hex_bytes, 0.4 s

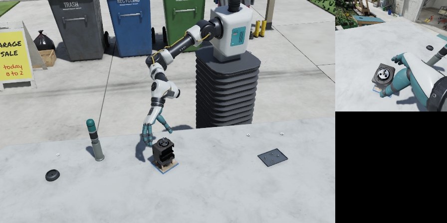R -82 836 979, 32 87 -38, -77 1 -64, 96, tips 15 -12 123, 21 106 124, 4 107 125, -13 107 122, -28 104 102. Base. Camera 1750, -3 58 81, 100 6 0

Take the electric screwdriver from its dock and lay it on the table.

9716D6723800800800000800800800800800800800800800800800800800800800800800800
